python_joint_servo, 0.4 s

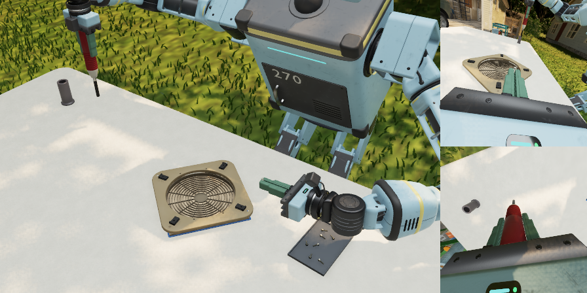R joints 72 91 -19 95 93 -113 7, 378 -594 264, 0 0 -100, 5 100 0, 36. L joints 64 51 -53 108 140 -45 94, 446 84 116, -1 -100 -9, -100 1 0, 2. Torso joints 364. Base. Camera 1142 477 837, -63 -48 -61, -59 81 -2
right.servo_j([1.254, 1.597, -0.328, 1.649, 1.622, -1.966, 0.122])
right.gripper.move(0.036)
left.servo_j([1.125, 0.887, -0.933, 1.876, 2.446, -0.777, 1.640])
left.gripper.move(0.002)
torso.move(0.364)
base.move(0.000, 0.000, 0.000)

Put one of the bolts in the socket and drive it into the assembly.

right.servo_j([1.327, 1.518, -0.392, 1.714, 1.592, -1.989, 0.217])
right.gripper.move(0.026)
left.servo_j([1.105, 0.878, -0.935, 1.857, 2.449, -0.786, 1.618])
left.gripper.move(0.000)
torso.move(0.372)
